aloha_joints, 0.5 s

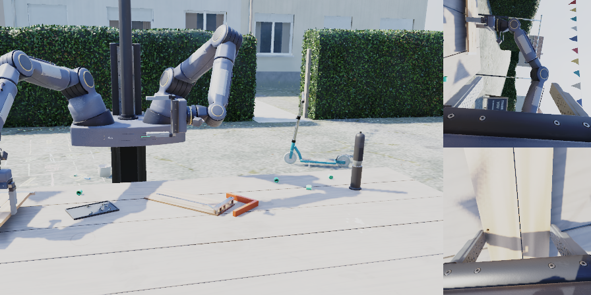R joints 25 67 4 52 -26 57 -2, 594 -416 51, -1 2 -100, 16 99 1, 103. L joints 20 49 8 100 65 74 -57, 472 53 300, 2 -100 0, 0 0 100, 110. Torso joints 585. Base. Camera 1903 -68 538, -94 24 -23, 24 97 2
[0.341, 0.858, 0.145, 1.745, 1.131, 1.298, -1.000, 1.00, 0.443, 1.172, 0.061, 0.906, -0.451, 0.986, -0.028, 0.93, 0.585, 0.000, 0.000, 0.000]

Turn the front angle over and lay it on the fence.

[0.341, 0.858, 0.145, 1.745, 1.131, 1.297, -1.000, 1.00, 0.516, 1.030, 0.247, 1.077, -0.261, 1.075, -0.133, 0.82, 0.585, 0.000, 0.000, 0.000]
